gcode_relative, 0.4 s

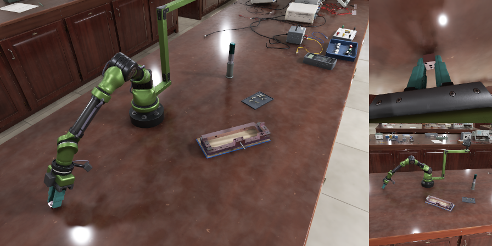R 46 -566 792, -10 -49 -87, 98 -18 -1, 22. Camera 727 -774 1572, -42 65 -63, 85 53 -2

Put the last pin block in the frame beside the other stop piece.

G91 G1 X53.4 Y24.5 Z26.7 A3.5 B10.0 C9.3 S0.3
